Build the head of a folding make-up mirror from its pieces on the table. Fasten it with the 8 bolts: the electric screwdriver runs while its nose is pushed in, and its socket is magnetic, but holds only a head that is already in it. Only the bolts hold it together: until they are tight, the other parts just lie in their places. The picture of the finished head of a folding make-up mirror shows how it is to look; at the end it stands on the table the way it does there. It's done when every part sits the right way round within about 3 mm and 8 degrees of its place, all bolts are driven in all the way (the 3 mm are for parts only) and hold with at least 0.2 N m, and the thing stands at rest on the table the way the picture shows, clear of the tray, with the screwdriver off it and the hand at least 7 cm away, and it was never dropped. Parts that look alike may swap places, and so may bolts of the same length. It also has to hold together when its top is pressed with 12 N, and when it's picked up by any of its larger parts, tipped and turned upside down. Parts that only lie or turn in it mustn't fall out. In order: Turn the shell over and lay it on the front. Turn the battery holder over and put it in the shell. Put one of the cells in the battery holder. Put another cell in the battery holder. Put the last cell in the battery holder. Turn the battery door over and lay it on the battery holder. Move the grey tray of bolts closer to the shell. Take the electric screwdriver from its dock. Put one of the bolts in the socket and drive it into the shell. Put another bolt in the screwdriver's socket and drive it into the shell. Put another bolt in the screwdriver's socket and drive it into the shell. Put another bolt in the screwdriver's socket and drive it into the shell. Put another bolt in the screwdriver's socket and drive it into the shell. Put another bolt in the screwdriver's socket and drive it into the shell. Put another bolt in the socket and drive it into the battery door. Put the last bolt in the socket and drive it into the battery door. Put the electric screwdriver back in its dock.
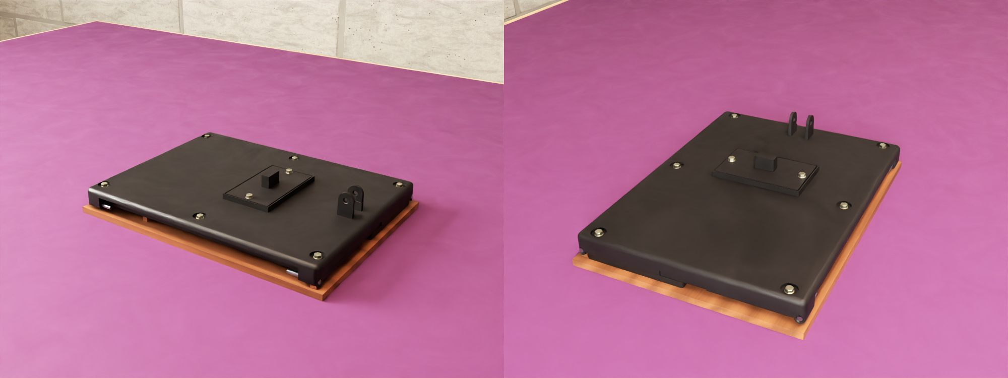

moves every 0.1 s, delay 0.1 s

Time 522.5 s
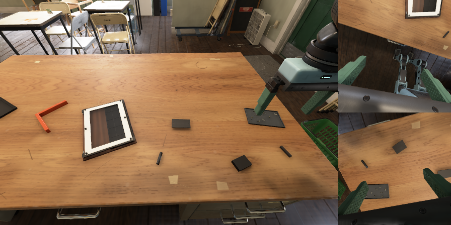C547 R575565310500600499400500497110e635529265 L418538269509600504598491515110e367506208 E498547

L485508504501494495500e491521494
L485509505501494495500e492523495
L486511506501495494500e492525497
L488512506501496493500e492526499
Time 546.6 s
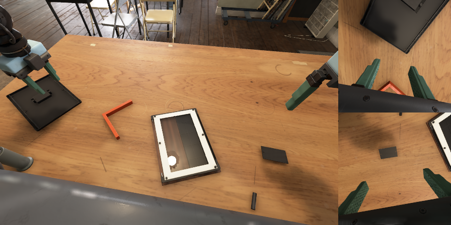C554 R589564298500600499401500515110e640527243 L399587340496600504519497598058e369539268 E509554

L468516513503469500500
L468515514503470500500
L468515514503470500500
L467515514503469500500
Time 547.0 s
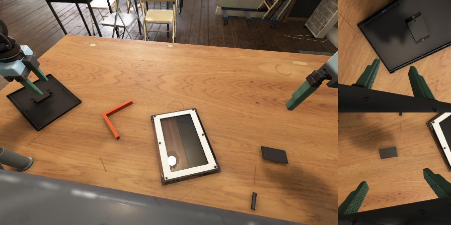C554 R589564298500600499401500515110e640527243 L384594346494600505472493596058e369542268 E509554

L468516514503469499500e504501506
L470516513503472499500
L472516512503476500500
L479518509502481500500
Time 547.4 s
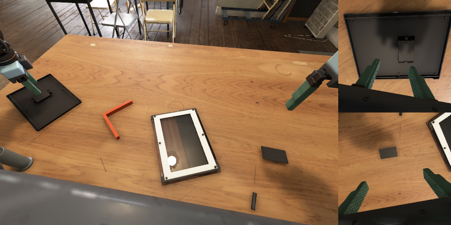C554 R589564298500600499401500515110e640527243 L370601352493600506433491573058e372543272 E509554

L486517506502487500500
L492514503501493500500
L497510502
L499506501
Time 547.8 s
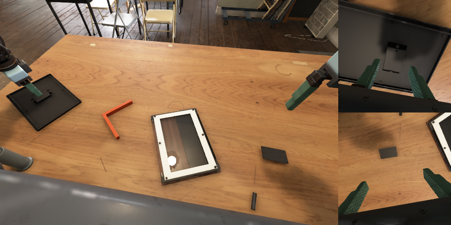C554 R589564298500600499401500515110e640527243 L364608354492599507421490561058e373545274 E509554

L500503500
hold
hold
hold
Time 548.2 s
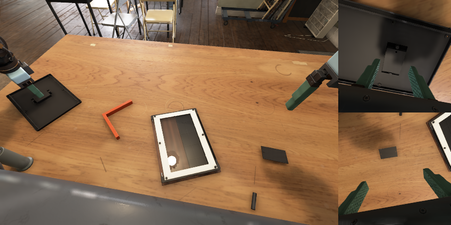C554 R589564298500600499401500515110e640527243 L364609354492599507421490561058e373545274 E509554

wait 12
L500503500
L500507501500500501500
L500511501
L500514501
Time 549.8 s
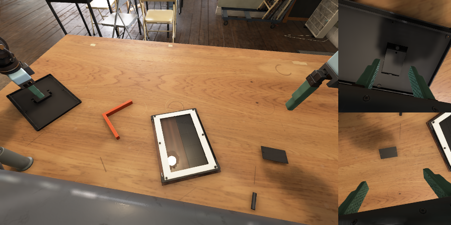C554 R589564298500600499401500515110e640527243 L364611354491599507421489561058e374546274 E509554

L500514501500501500500
L500511501
L500508500
L500504500
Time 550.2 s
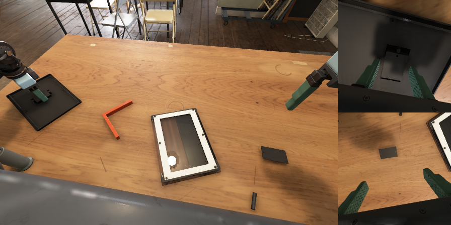C554 R589564298500600499401500515110e640527243 L364616355491599507422489562058e375548275 E509554

L500501500
hold
L500500500500500500460
L500500500500500500460
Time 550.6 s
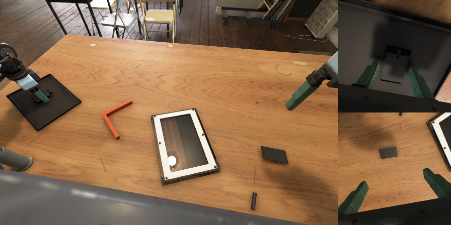C554 R589564298500600499401500515110e640527243 L364617355491599507422489562056e375548275 E509554

L500500500500500500460
L500500500500500500490
L500500500500500500490
L500500500500500500490
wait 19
L500498500
L500494500
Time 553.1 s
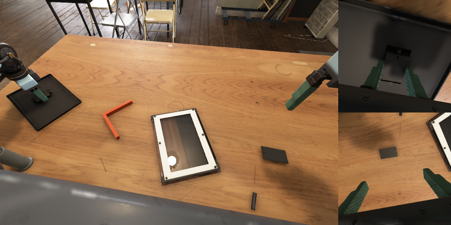C554 R589564298500600499401500515110e640527243 L364617355491599507422489562041e375548275 E509554

L501486500
L502477500
L501467500
L499459500
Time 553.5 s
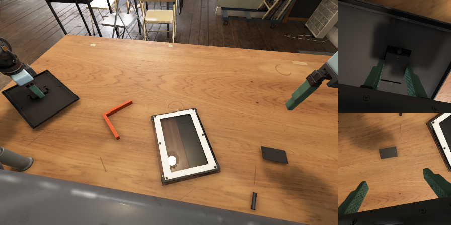C554 R589564297500600499401500515110e640527243 L365608355491599507422489562041e374545274 E509554

L498458499
L499461499
L499470501
L500480502
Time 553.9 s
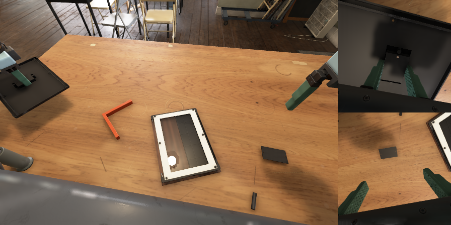C554 R589564298500600499401500515110e640527243 L364591355491599507422489562041e373540274 E509554

L500490501
hold
L500500500
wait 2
Le500496500
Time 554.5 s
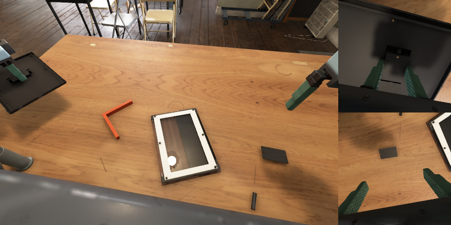C554 R589564298500600499401500515110e640527243 L364589355491599507422489562041e373540274 E509554

Le500492500
L500499500e500490500
Le500490500
Le500489500
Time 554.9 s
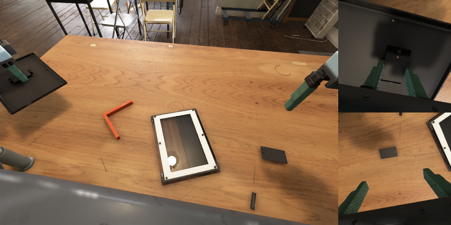C554 R589565298500600499401500515110e640527243 L364590355491599507422489562041e373538274 E509554

Le501489500
Re500503501 Le501490501
Le501489501
Le502490501
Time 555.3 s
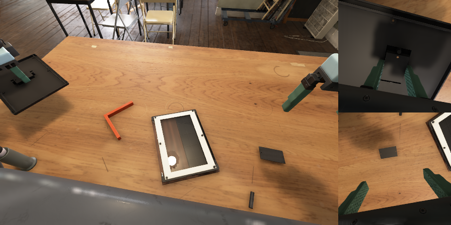C554 R589568299500600499401500515110e640530244 L364592356491599507422489562041e374535275 E509554

Re500500500 Le502488501
Le503488501
Re500504501 Le503490501
Le504488502
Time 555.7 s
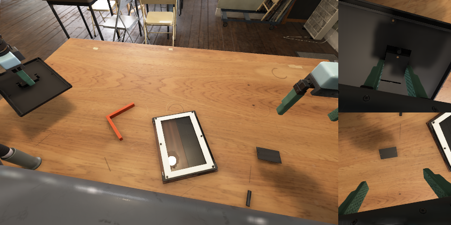C554 R589573301500600499401500515110e640535245 L365598358491599507422489562041e375535278 E509554

Re500504501 Le504490502
Le505487502
Re501504502 Le507486503
Le507485503
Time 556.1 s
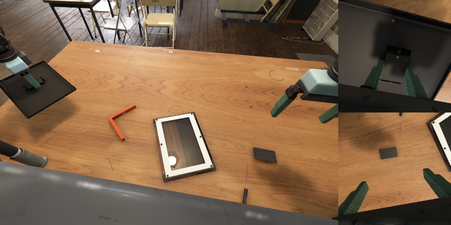C554 R590579303500600500401500515110e640541247 L365604360491599507422489562041e377537281 E509554

Le507490503
Le507487502
Le507487503
Le507487503
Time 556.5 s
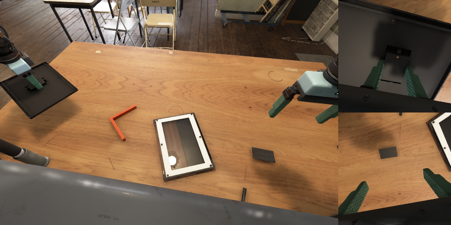C554 R590580303500600499401500515110e640542247 L365604360491599507422489562041e377537281 E509554

Le507487503
Le507487503
hold
R499500500500502502500 L504498499500498499500
R497500500500504504500 L510497497499496497500
R495501501500507507500 L519496494499493494500
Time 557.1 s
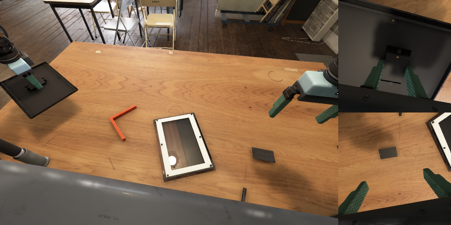C554 R589580303498600499401498517110e640542247 L366604360492599507421490560041e377537280 E509554

R492501502500511511500 L528496492498489490500
R489501503500515515500 L535495489497485487500
R487501503500517518500 L542494487496483485500
R486501503499518519500 L544493485495482485500
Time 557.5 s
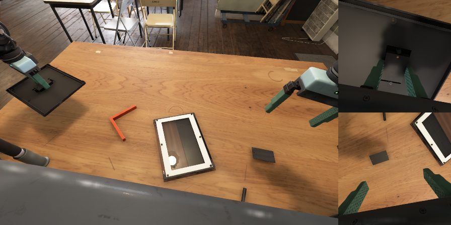C554 R586580304483599501407484532110e641544244 L377602357505600504412503547041e375537278 E509554

R486500503497518519500 L545493486494482485500
R487500503496517520500 L546493486493482484500
R487500503495517520460 L547493486492482484500e496499494
R486499503493516520460 L546492487491483485500
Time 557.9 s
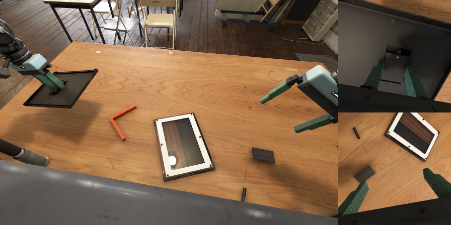C554 R579581305453588506431459559110e644548237 L400599350530595499406530516041e372537274 E509554

R486499503492515520460 L545491488490483485500
R486499503491514520471 L545492487489483485500
R487498503491514520500 L545491487488484486500
R487498503490513521500 L545491487487485486500
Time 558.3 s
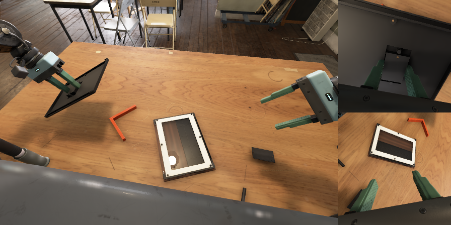C554 R573580307430571509460452578062e645551233 L419596344551586496414550486041e371539273 E509554

R487499503489511521500 L544491487487485486500
R487499503488510521500 L543491487486486485500e500500500
R488498503487509521500 L543491487485487486500
R488498503486508521500 L543491487484487486500
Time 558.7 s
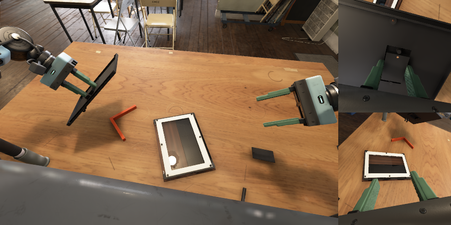C554 R567580308413548512490459591062e645556231 L439592339569572492433560457041e371540273 E509554

R489498503486507521500e498511500 L543492486483488486500
R489497504485506521500 L543491487482489487500
R489497503485505521500 L544490487482490487500
R488497503487503519500 L544489487482491487500
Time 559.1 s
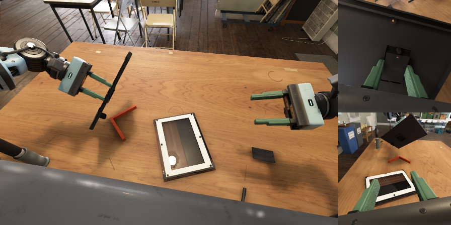C554 R562578310403521513509481598062e643562231 L458588333583554489455556430041e373542275 E509554

R486498504489502516500 L543489486481492487500e508505510
R481498504492501512500 L542489486480493487500
R476499504495501507500 L541490487480494487500
R473500504498500503500 L542491487480496487500
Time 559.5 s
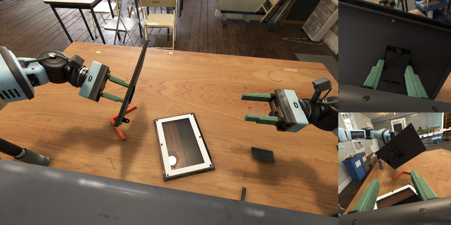C554 R555578312401501514514499599062e640568234 L477584327593533487474539412041e376546280 E509554

R472500504 L543490487479497488500
R471500504500500500500 L542490488480497489500
R470500504e493505516 L541491489482498489500e518516516
R470500504 L539493491485499491500
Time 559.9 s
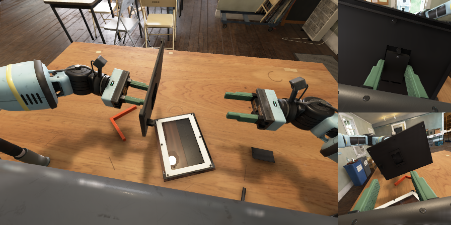C554 R542578313401500514514500599062e636572241 L496580322598511485483513402041e384553287 E509554

R470500504 L537495492489499494500
R473499504 L532495494494499496500
R477501503 L526497495497500498500
R483501502 L519498497499500499500
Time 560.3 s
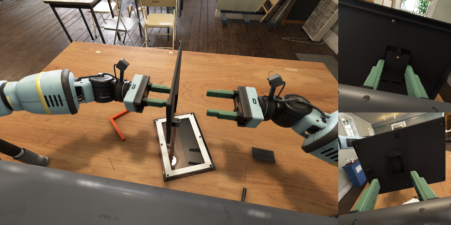C554 R529577315401500514514500599062e632574248 L512577318599500485485500401041e392557293 E509554

R488500502 L513499498
R494499501 L506500498
R498500500
L500499500
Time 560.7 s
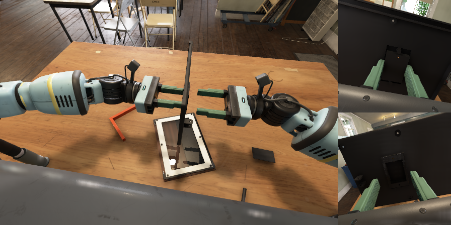C554 R525577315401500514514500599062e630574249 L516577318599500485485499401041e394558294 E509554

R500500500
hold
hold
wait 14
R498500501
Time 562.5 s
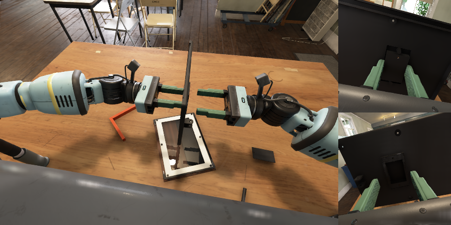C554 R525577315401500514514500599062e630574250 L516577318599500485485499401041e394558294 E509554

R495500502
R492499503
R490500505
R489500504
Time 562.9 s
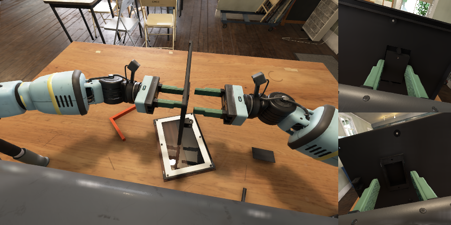C554 R522577317401500514514500599062e628575252 L516577318599500485485499401041e394558294 E509554

R489500502 L500500500
R492499501
R495499501
hold
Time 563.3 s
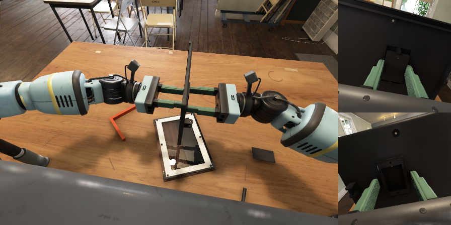C554 R518577318401500514514500599062e626575254 L516577318599500485485499401041e394558294 E509554

R499500500
R500500500500500500460
R500500500500500500460
R500500500500500500460
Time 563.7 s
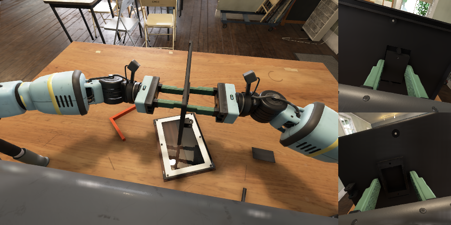C554 R518577318401500514514500599049e626575255 L516577318599500485485499401041e394558294 E509554

R500500500500500500490
R500500500500500500490
R500500500500500500490
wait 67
L500500500500500500514
L500500500500500500513
hold
hold
hold
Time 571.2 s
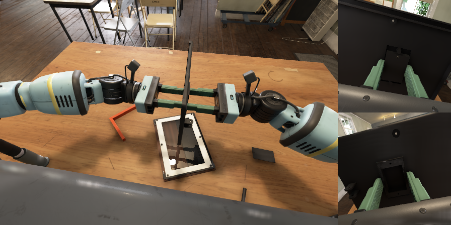C554 R518577318401500514514500599049e626575255 L516577318599500485485499401041e394558294 E509554

hold
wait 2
L499500500
L495500500
L490500500
